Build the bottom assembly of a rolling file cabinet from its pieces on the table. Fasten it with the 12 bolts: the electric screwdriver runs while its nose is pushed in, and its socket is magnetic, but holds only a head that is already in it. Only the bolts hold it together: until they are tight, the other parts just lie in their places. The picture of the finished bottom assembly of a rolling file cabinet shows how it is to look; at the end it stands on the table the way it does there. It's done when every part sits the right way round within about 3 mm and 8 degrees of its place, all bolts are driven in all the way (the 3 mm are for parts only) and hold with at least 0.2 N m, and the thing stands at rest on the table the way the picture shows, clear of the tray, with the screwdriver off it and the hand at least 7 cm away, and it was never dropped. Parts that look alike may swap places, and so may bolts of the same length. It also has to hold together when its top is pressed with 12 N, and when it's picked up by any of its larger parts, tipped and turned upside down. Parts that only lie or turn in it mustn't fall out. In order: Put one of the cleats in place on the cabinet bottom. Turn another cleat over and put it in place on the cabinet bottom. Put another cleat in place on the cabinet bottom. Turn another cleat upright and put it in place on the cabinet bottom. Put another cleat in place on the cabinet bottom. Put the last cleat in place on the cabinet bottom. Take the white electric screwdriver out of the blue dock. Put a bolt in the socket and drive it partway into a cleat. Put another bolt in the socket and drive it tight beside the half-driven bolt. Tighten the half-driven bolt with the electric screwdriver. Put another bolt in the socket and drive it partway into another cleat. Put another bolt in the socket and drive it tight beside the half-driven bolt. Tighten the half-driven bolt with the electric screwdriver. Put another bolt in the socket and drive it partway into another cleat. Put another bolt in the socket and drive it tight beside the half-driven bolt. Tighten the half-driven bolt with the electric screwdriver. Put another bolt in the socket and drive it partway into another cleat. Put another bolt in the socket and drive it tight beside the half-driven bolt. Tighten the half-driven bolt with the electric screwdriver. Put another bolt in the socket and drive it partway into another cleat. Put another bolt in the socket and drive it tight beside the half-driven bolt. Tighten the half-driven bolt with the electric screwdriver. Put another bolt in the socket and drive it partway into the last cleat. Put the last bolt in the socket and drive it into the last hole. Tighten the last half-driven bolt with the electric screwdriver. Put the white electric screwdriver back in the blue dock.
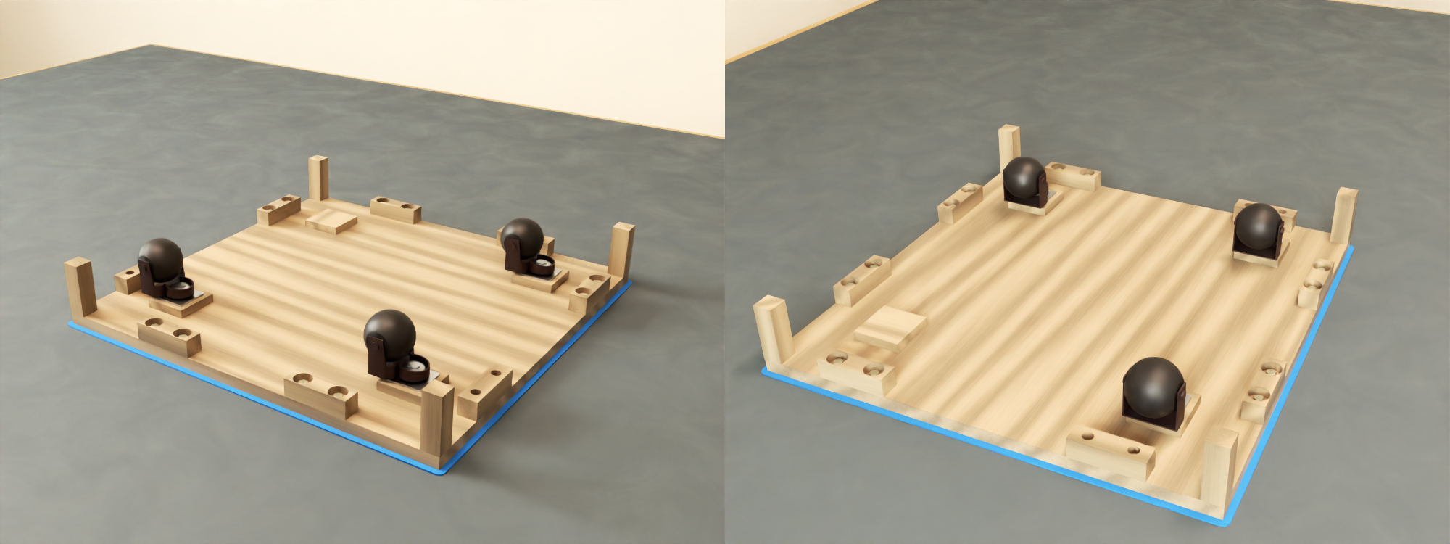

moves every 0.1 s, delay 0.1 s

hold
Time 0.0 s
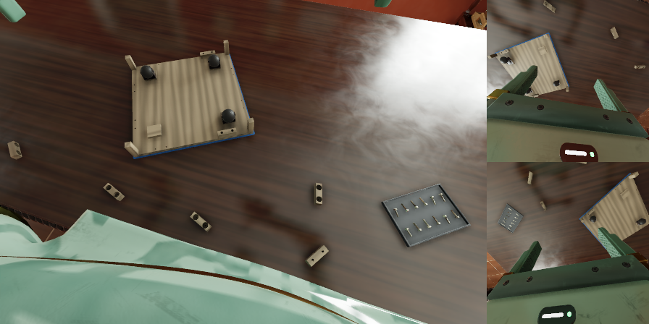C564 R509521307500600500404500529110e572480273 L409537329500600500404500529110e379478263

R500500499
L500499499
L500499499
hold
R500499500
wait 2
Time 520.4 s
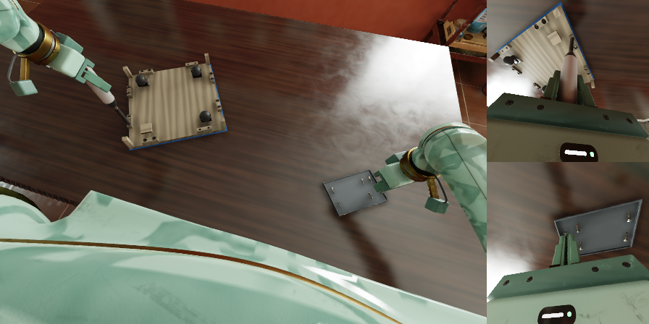C564 R586632299500600501404500472003e607586230 L407594353514595528411500545030e363524278

L500502499
L500504499
hold
L500504499
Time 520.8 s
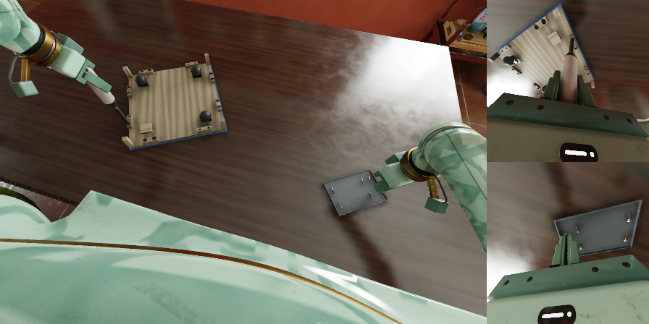C564 R586632299500600501404500472003e606586230 L407595353514595529411500545030e363524278

L500504499
L500504499
hold
hold
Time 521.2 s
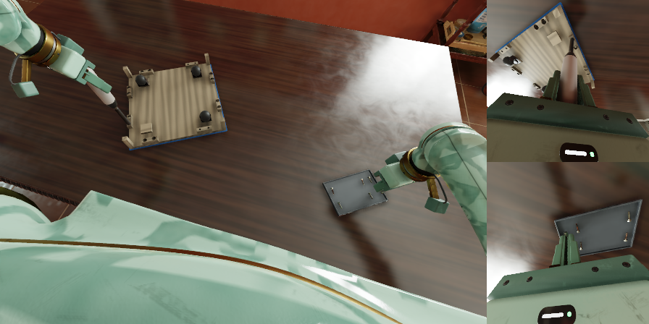C564 R586632299500600501404500472003e607586230 L407595353514595529411500545030e363524278

hold
L500504499
hold
hold
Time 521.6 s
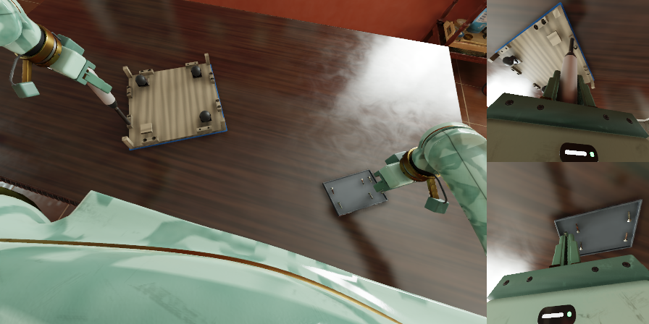C564 R586632299500600501404500472003e606586230 L407595353514595529411500545030e363524278

L500504500
L499504500
hold
L499504499
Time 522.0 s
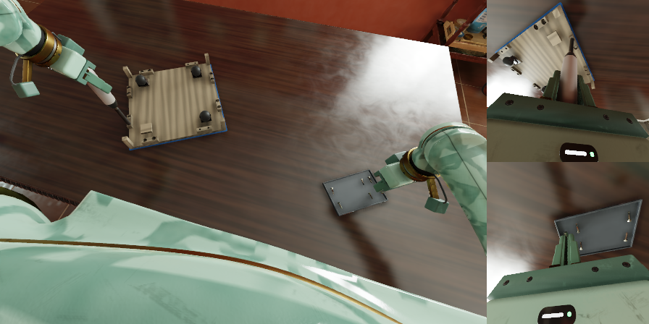C564 R586632299500600501404500472003e606586230 L407595354514595528411500545030e363524278

hold
L500504499
hold
hold
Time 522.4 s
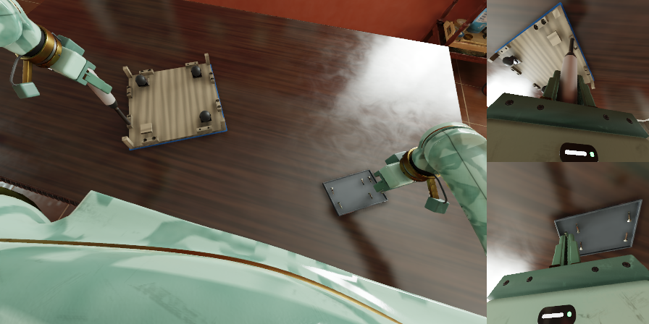C564 R586632299500600501404500472003e606586230 L407596353514595529411500545030e363524278

L500503500
hold
hold
hold
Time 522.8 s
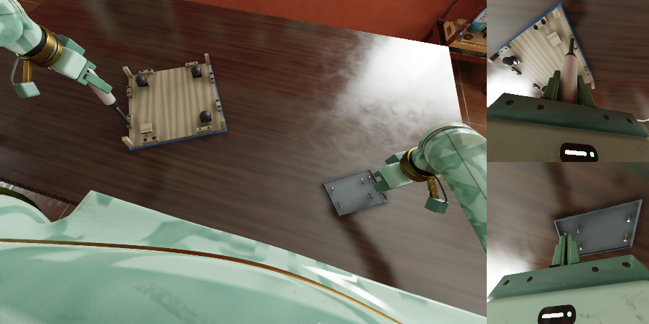C564 R586632299500600501404500472003e606586230 L407596354514595528411500545030e363524278

L500504499
hold
hold
hold
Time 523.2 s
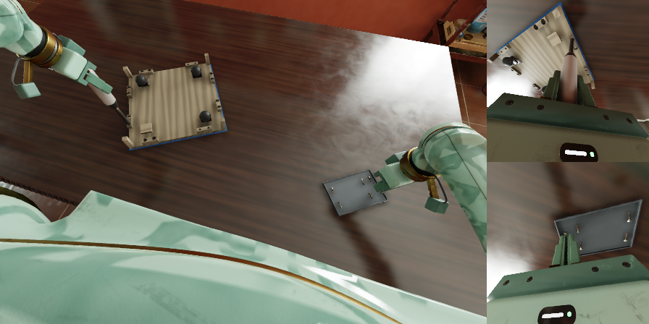C564 R586632299500600501404500472003e606586230 L407596353514595529411500545030e363524278

hold
hold
hold
L499503499
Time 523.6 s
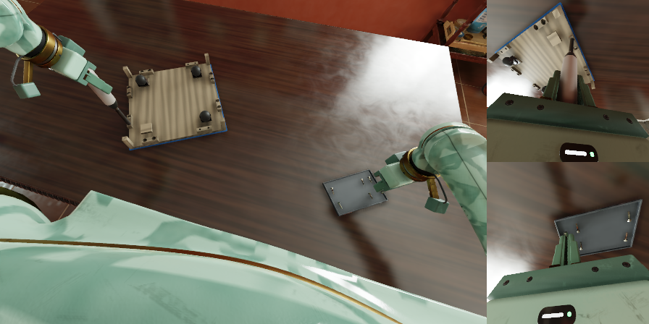C564 R586632299500600501404500472003e606586230 L407596353514595528411500545030e363524278

L499504499
hold
hold
hold
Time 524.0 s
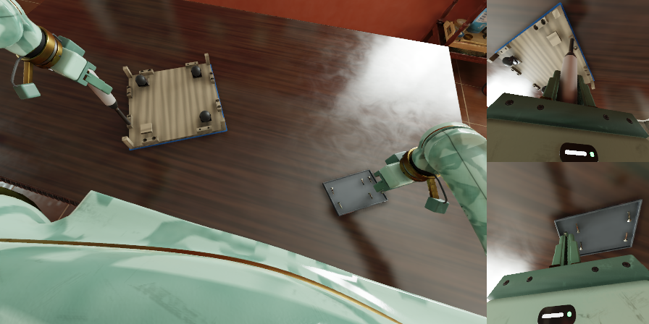C564 R586632299500600501404500472003e606586230 L407596353514595529411500545030e363524278

hold
L500504500
hold
hold
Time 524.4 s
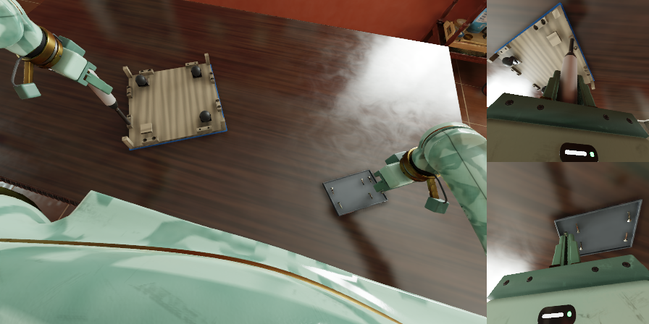C564 R586632299500600501404500472003e606586230 L407596354514595528411500545030e363524278

hold
hold
L500504499
hold
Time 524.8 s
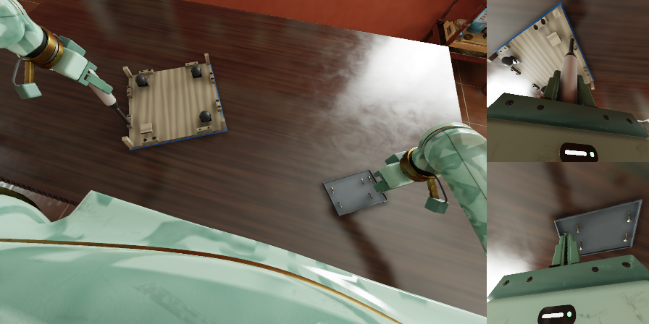C564 R586632299500600501404500472003e606586230 L407596354514595528411500545030e363524278

hold
hold
hold
hold
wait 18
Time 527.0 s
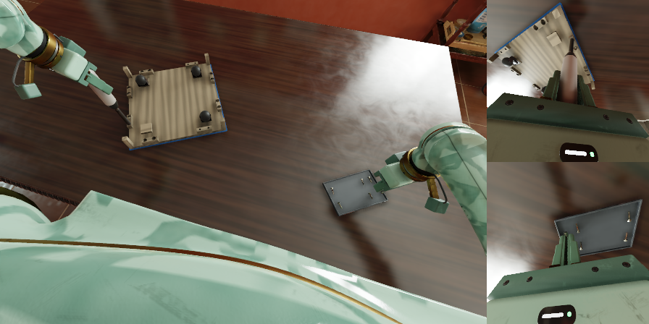C564 R586632299500600501404500472003e606586230 L407596353514595528411500545030e363524278

hold
hold
hold
hold
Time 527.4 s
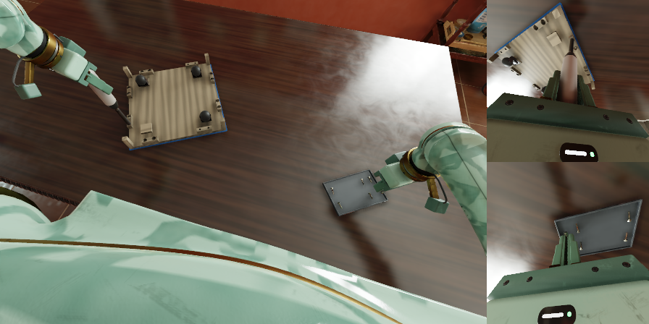C564 R586632299500600501404500472003e606586230 L407596353514595528411500545030e363524278

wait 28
R499499500 L500502499
R497494502500502502500 L500496500
R493487504499505505500 L501488500
R483484507497511510500 L506481498
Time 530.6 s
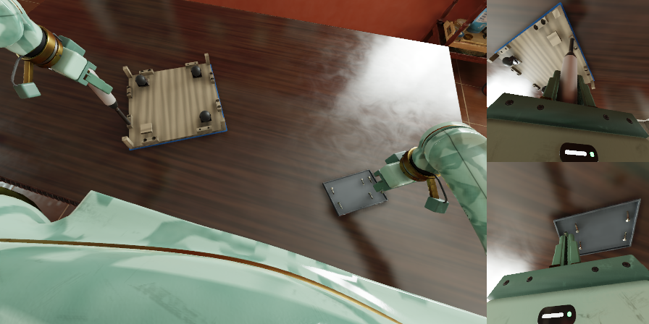C564 R586631299499600501404499473003e607586231 L407595353514595528411500545030e363524278

R474484510496517516500 L514474495
R467484512494522520500 L527477492500499500500
R463484513491523521500e494499517 L539482489
R462486514489523521500 L545486488500499500500
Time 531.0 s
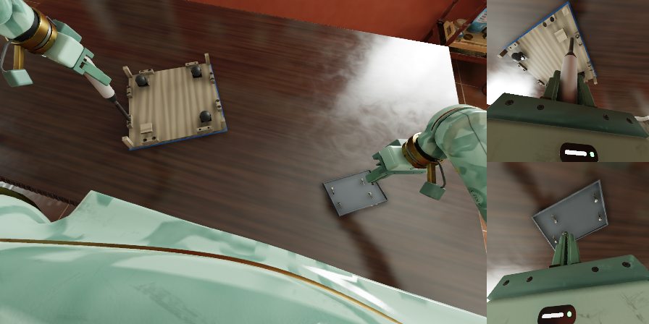C564 R576624304478598497403478496003e608584237 L413587352514595528411500545030e363524279

R463486514487523521500 L547487489500499499500
R464487514485522521500 L547484489500499499500
R464488514484521521500e488505514 L547482488500499500500e521533535
R463487513483520521500 L546483488500499500500
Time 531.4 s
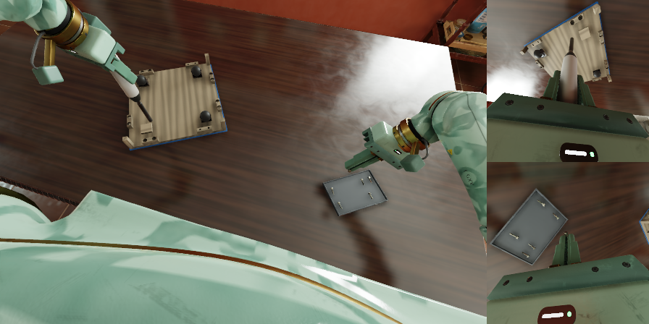C564 R560618310448585492418454534003e604584244 L432581347513595528410500543030e367536288

R462487512481519521500 L546484489500499500500
R461487512479517520500 L546485488500499499500
R460488512478515519500e481509513 L547485488500499499500
R459488512477514519500 L547485487
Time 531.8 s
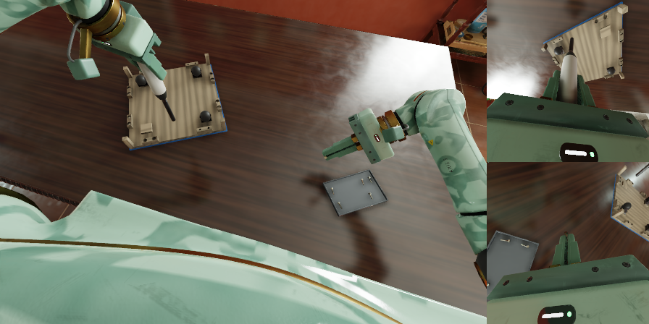C564 R544613316423563488448448567003e598586250 L452574342513595529409500542030e380545305

R460488512476512519500 L548484487500499500500
R460488511475510519500 L547482487
R460488509474509519500 L547482487499498499500
R462488508475506518500 L546483487
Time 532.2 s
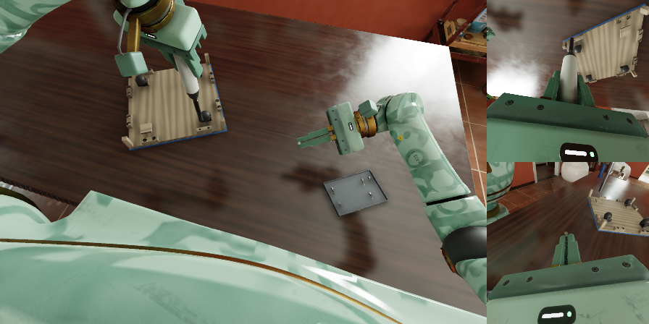C564 R527607321407534486474466590003e589588257 L472568337512595529409499540030e398541321

R466488508477504516500 L545483488500499499500e547481520
R474491507483503512500 L546483488
R483494504489502508500 L548484488500499500500
R489496502493501505500 L545484488e548481508
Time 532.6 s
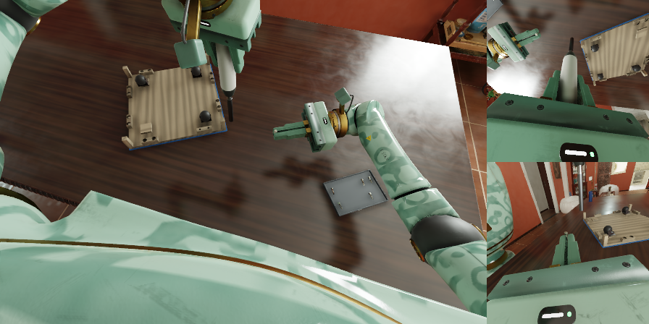C564 R513603325401506486485493599003e580591261 L491561332512595529408500539030e418531330

R493498501496500503500 L540486489500499499500
R496499500498500501500 L527490492
L515494496
L508496497
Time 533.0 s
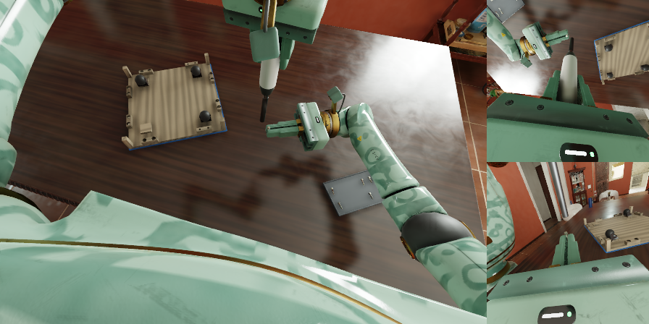C564 R509602325401500486486500599003e576591262 L508555328511595529407499537030e436524332

L505496498
hold
hold
hold
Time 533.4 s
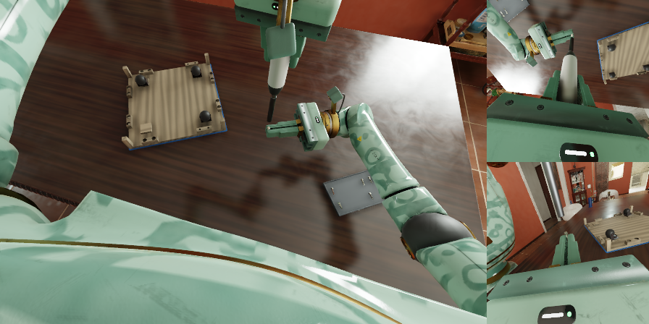C564 R509602325401500486486500599003e577591262 L510554327511595529407500537030e438523332

hold
hold
L500499499
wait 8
L500499499
L500505499
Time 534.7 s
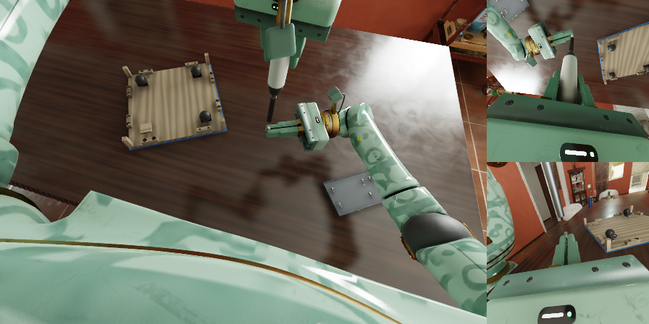C564 R509602325401500486486500599003e577591262 L510555327512595529407500537030e438523332

L500512499
L500514500
L500511500
L500508499
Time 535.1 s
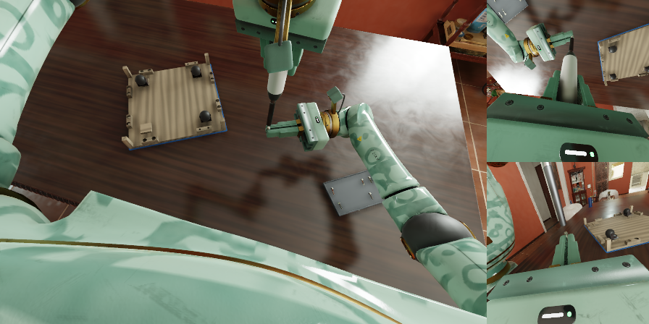C564 R509602325401500486486500599003e577591262 L511559327512595529407500537030e438526332

L500505499e501509500
L500504499
L500504499
R499498500500500501509 L500505499
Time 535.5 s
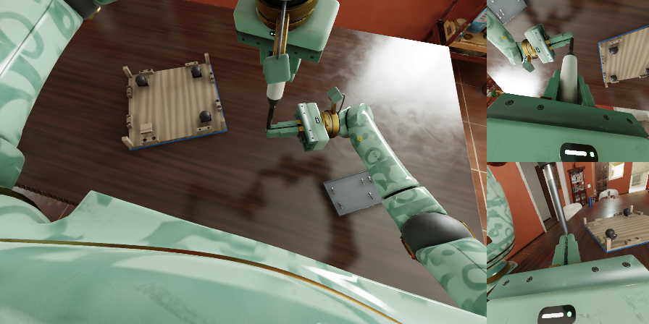C564 R510603325401501486486500599003e577591262 L511562327512595529407500537030e438530332

L500504499
L500504499
R500497499 L500504499
L499504499
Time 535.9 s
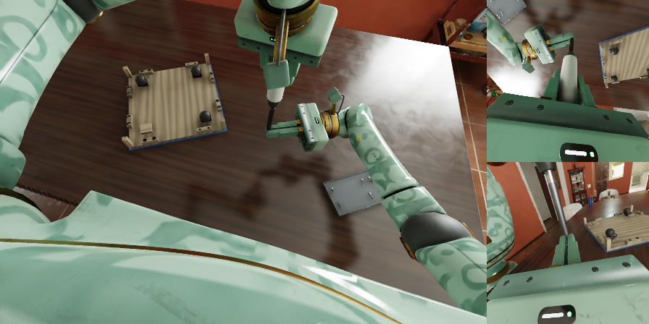C564 R509603325401501486486500599003e576591262 L511563327512595529407500537030e438531332

L498503499
L499503499
L500502498
L501499499
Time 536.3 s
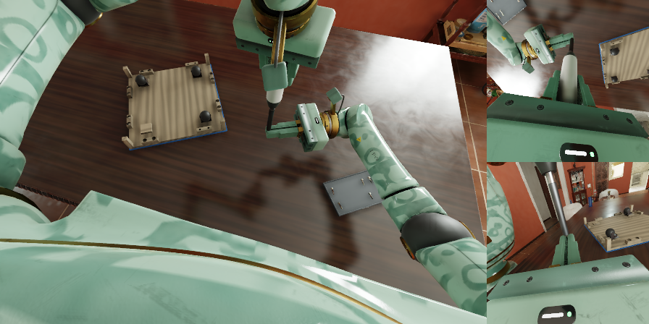C564 R509603325401501486486500599003e577591262 L511564327512595529407501537030e438531332

R500497500 L500497499
L499497500
hold
hold
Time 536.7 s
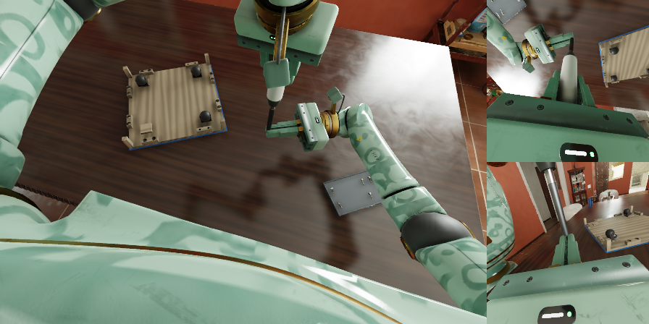C564 R509602325401500486486500599003e577591262 L511563327512595529407500537030e438530332

hold
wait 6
L500497499
L500492499
L500486499
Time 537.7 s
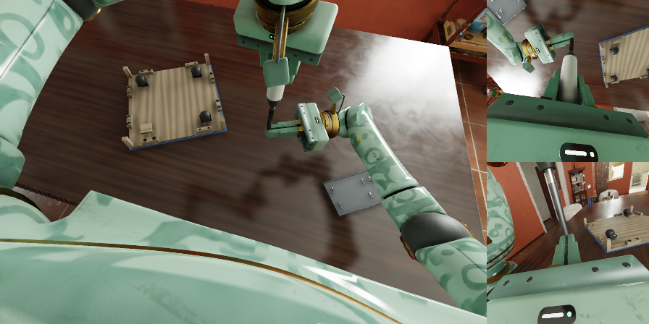C564 R509602325401500486486500599003e577591262 L511562327512595529407500537030e438530332

L500482500
L500483500
L500486500
L500490499e502496500
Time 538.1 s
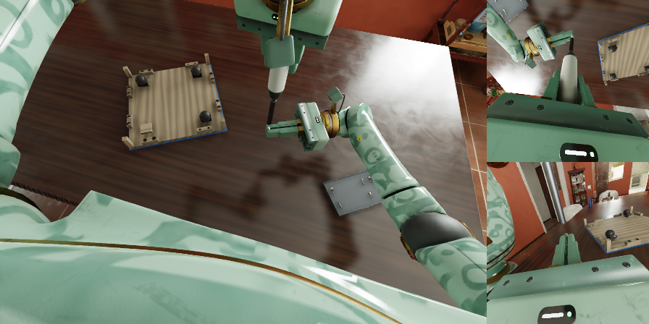C564 R509602325401500486486500599003e577591262 L511556327512595529407500537030e438524332

Re497501499
hold
hold
hold
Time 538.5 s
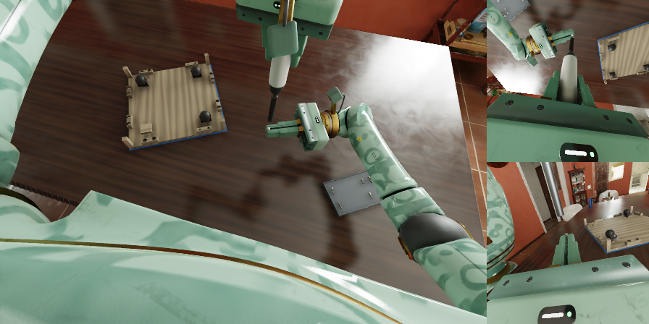C564 R509602325401500486486500599003e576591262 L511554327512595529407500537030e439523332

hold
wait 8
L500499500
L500505500
L500513500
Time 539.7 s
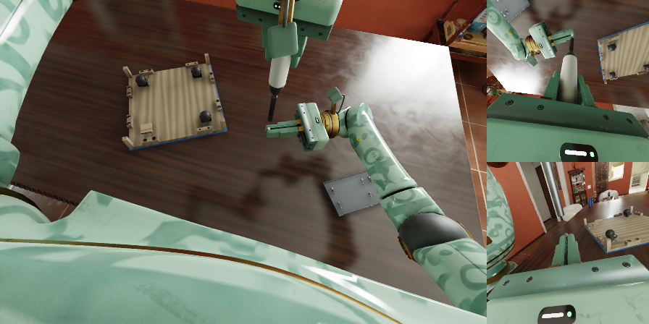C564 R509602325401500486486500599003e576591262 L511555327512595529407500537030e439523332

L500516500
L500514499
L500510498
L500507499
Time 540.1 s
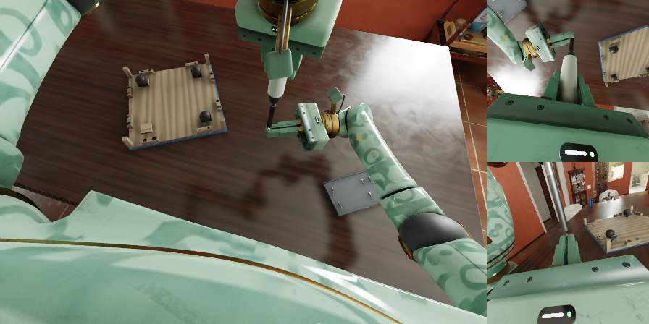C564 R509602325401500486486500599003e576591262 L511561327512595529407500537030e438528332

L500505499
L500504499
L499505500
L499505500
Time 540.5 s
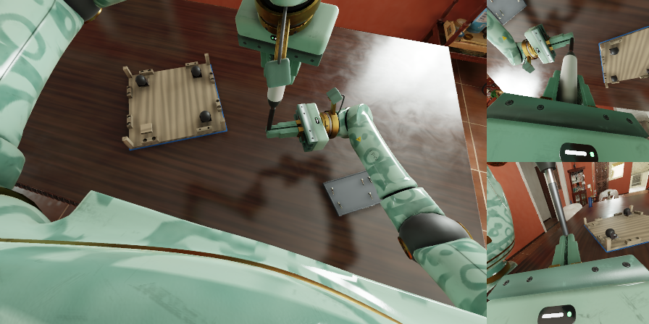C564 R510603325401500486486500599003e576591262 L511563327512595529407500537030e438530332

L499504500
L499503500
L499502499
R500497499500500501509 L500502499
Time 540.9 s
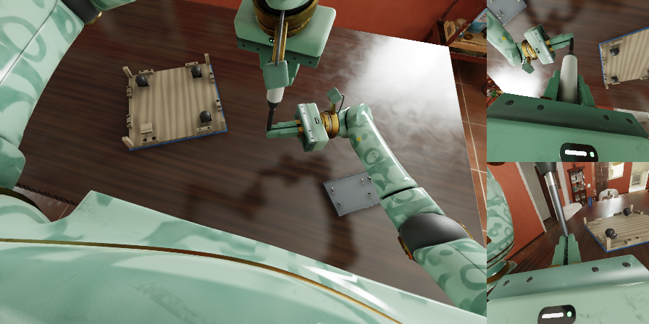C564 R509603326401501486486500599003e576591262 L511564327512595528407501537030e438531332

L501501499
L502501499
L501499500
R500499500500500500500 L499499499
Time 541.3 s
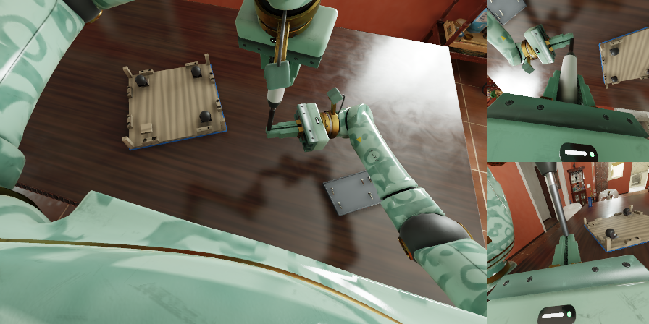C564 R510603325401501486486500599003e576592262 L511564327511595529407500537030e438530332

hold
R500500499
hold
R500499499
hold
L500499500
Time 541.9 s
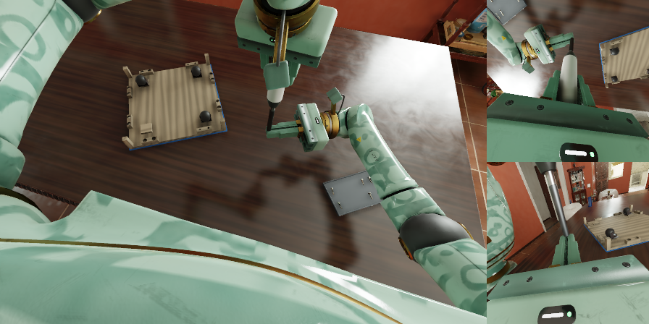C564 R510603325401501486486500599003e576592262 L511564327512595529407500537030e438530332

L500498500
hold
hold
hold
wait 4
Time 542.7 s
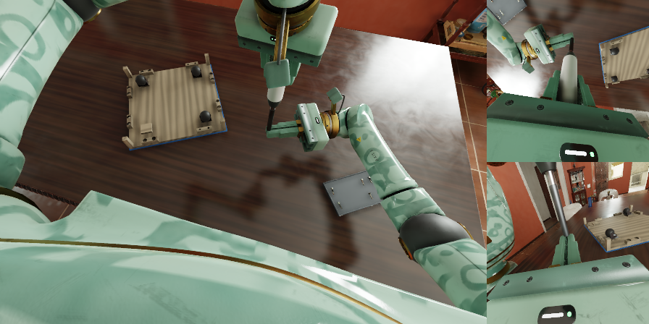C564 R510603325401501486487500599003e576592262 L511563327512595528407500537030e438530332

hold
R500499499500500500497
hold
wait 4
R500499500500500500509
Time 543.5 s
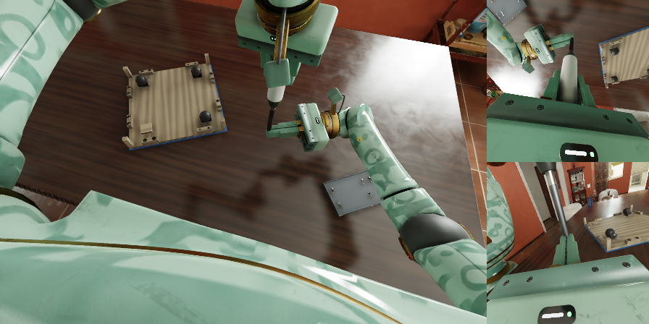C564 R510603325401501487487500599001e576592262 L511563327512595528407500537030e438530332

hold
hold
R500500499500500500509
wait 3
R500499499500500500509
hold
R500500500500500500518
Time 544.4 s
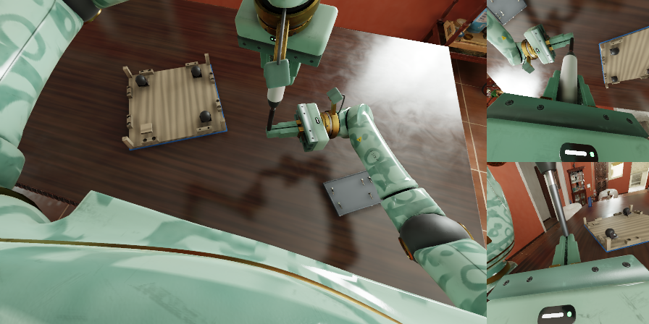C564 R510603325401501487487501599002e576592262 L511564327512595528407500537030e438530332

hold
L500498499
R508500500502500500500 L500493498
R517501501505500499500 L500487498
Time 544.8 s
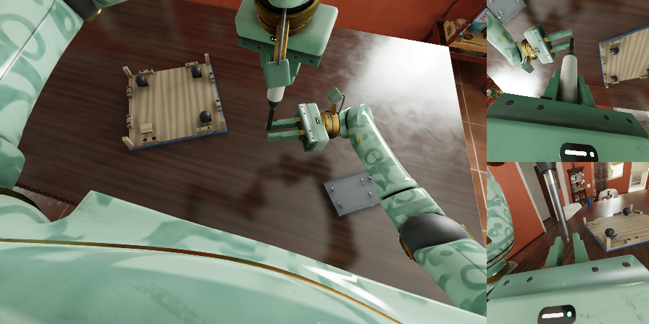C564 R510603326401501487487501599020e576591262 L511563327512595529407500537030e438530332

R523504501515499497500 L494486503
R522506499527498495500 L487490509
R518506498535497494500 L477497515500499500500e477507499
R513506496538495494500 L471503519
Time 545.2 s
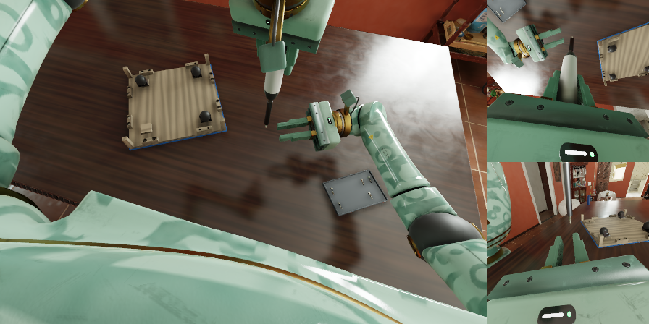C564 R518604326401508486485480597020e579590262 L508559329512595529407500537030e435526332

R511505496538493493500 L468505521500499500500
R511504496537492493500 L468505520
R511504496537490493500e501506494 L469504520500499500500
R510504495537489493500 L469504519
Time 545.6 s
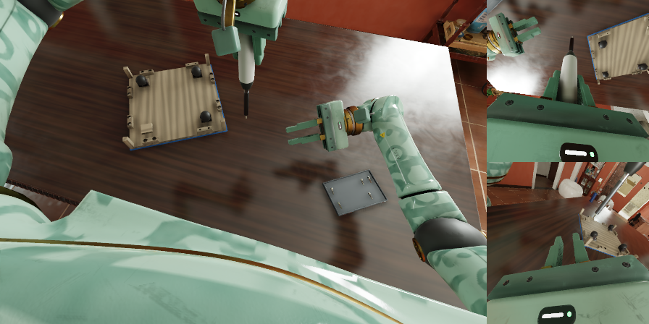C564 R524607324404525487473434570020e582591259 L496561338512595529407501536030e422532331

R508503494536487493500 L468506518500498501500e472515491
R508502494536486493500 L466508516
R508503492535484493500 L465509514
R508504491534482493500e497505494 L464508512501499500500
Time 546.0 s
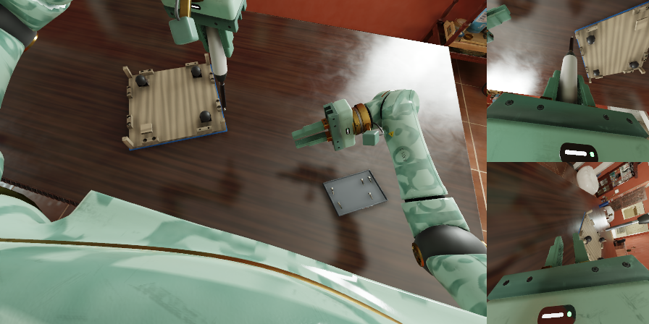C564 R527608322410542488457412520020e581593257 L482564346511595529406500534030e409538327

R508504491533481493500 L463508509
R508504491532480493497 L463508505500499500500
R508504490532478492496 L463506501
R508505490531477492500e496505494 L463506497500498501500e470504477
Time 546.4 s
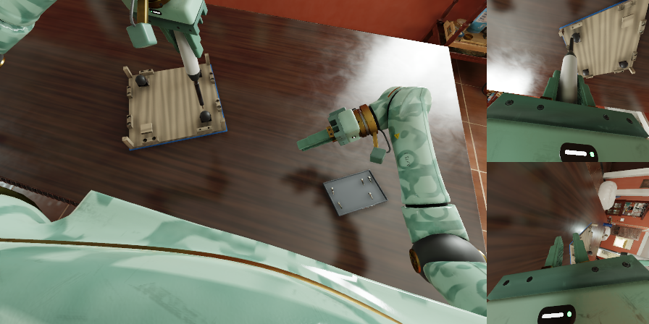C564 R531610318418557489450421464017e581595254 L467568350511595529406500533030e395543319

R509506489529476492497 L462506495
R509506489528474492500 L462507494
R509506489527473492497 L463507491500499500500
R508506489526472492500 L464506489
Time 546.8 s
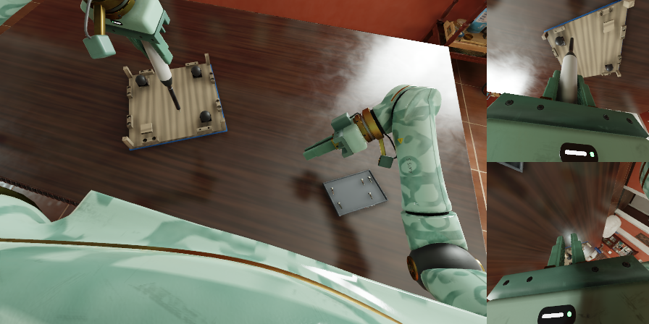C564 R535613313431572490468458415010e580597250 L449572348510595530405500532030e378543304

R509507489525471491497e509500493 L464507487499499500500
R509508489524470491500e512498493 L465509486499499500500
R511507489522469491505e514497493 L466510487
R511507489521468491500 L467511488500499501500
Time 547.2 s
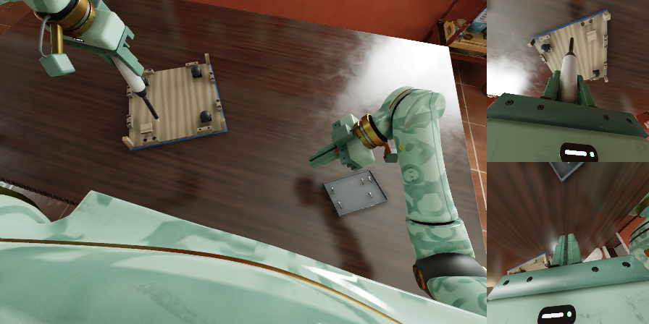C564 R539616309444582492500491400004e582597248 L435575344510595529405501530029e369536291

R511508489520468491500e511498493 L472513490
R512509490518467491500e514496493 L480516491500499500500
R512509490516466490500e512496493 L489515494
R512509490515465490500e509497493 L495511497
